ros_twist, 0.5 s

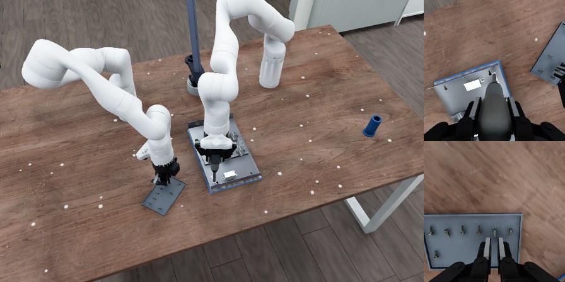R 462 -264 43, 0 0 -100, -67 74 0, 8. L 509 -99 173, 0 -1 -100, -34 -94 0, 34. Camera 1131 -337 1096, -58 21 -78, 32 95 1

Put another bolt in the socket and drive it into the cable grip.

right_twist: {linear: {x: 0.002, y: 0.001, z: -0.024}, angular: {x: 0.00, y: 0.00, z: -0.02}}
right_gripper: {position: 0.009}
left_twist: {linear: {x: 0.000, y: -0.001, z: -0.002}, angular: {x: 0.00, y: 0.00, z: 0.00}}
left_gripper: {position: 0.000}
